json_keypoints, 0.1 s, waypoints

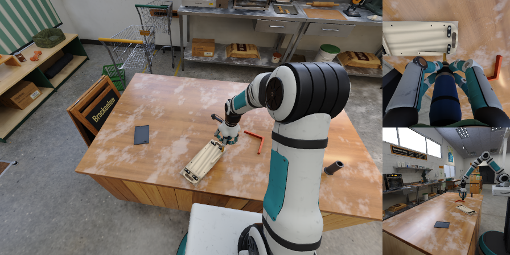R 546 87 155, 3 -2 -100, 5 -100 2, 28, tips 0 -26 146, 21 -6 145, 11 16 146, -14 16 146, -23 -9 146. Base. Camera 17 199 900, 61 9 -78, 15 -99 0
{"arm": {"points": [542.7, 89.2, 274.6, 545.0, 111.1, 154.2, 547.6, 63.1, 155.1], "thumb": [0.0, -25.8, 145.5], "index": [21.0, -6.4, 145.3], "middle": [10.6, 16.2, 146.0], "ring": [-13.7, 15.8, 145.8], "little": [-22.9, -9.4, 145.6]}, "base": [0.0, 0.0, 0.000]}

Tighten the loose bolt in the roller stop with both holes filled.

{"arm": {"points": [499.8, 156.5, 262.5, 522.9, 138.1, 145.0, 523.9, 105.6, 155.2], "thumb": [-2.0, 5.3, 124.7], "index": [-15.5, 2.0, 117.2], "middle": [-9.4, -13.8, 118.0], "ring": [8.5, -15.9, 115.8], "little": [18.1, 3.0, 111.6]}, "base": [-0.1, 0.0, 0.000]}
